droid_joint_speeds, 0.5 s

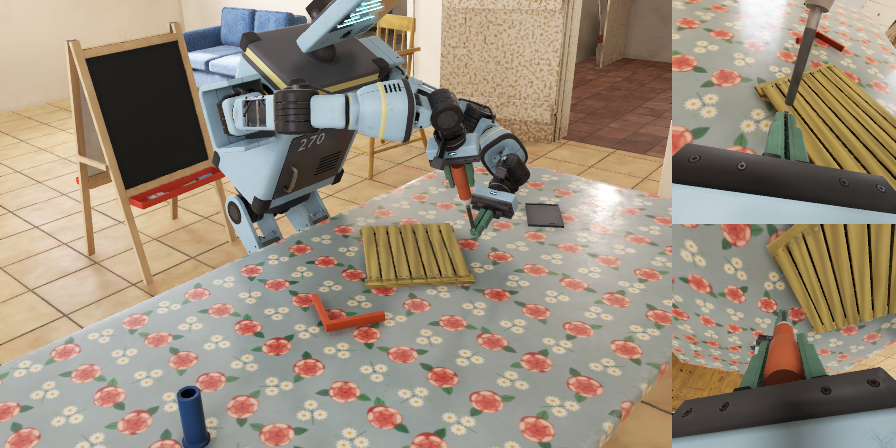R joints 133 18 -103 72 -56 69 108, 588 -19 236, -4 42 -91, -87 -46 -18, 34. L joints 89 37 -74 80 -58 47 -68, 581 64 76, 8 -86 -50, -100 -9 0, 3. Torso joints 387. Base. Camera 1414 -1212 810, -66 62 -43, 70 71 -4

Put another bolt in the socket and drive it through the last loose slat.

[-0.03, -0.01, -0.01, 0.01, -0.02, -0.03, 0.01, 1.00, 0.00, 0.00, 0.00, 0.00, 0.00, 0.00, 0.00, 0.95, 0.000, 0.000, 0.000, 0.000]
